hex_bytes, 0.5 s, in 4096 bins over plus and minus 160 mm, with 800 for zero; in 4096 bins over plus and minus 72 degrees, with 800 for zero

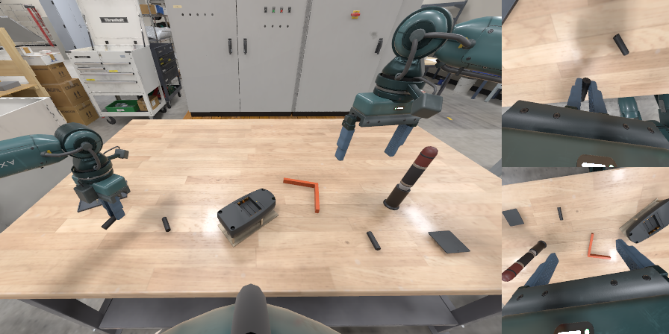R 251 226 333, 0 100 0, -99 0 -13, 108. L -355 399 302, -4 99 -10, 93 0 -36, 14. Base. Head 0 39. Camera 1272, 0 63 78, 100 0 0

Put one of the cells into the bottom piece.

80080080080080080003FAC3C806DC7D985E625FFE800800800800800
